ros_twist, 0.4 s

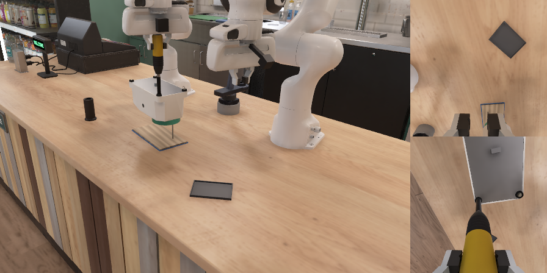R 455 96 355, 0 0 -100, -96 29 0, 32. L 400 383 300, 0 0 -100, 97 -22 0, 17. Camera 1115 960 547, -65 -64 -42, -71 70 2

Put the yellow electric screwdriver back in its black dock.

right_twist: {linear: {x: 0.001, y: 0.001, z: 0.022}, angular: {x: 0.00, y: 0.00, z: 0.00}}
right_gripper: {position: 0.000}
left_twist: {linear: {x: 0.000, y: 0.000, z: 0.000}, angular: {x: 0.00, y: 0.00, z: 0.00}}
left_gripper: {position: 0.017}
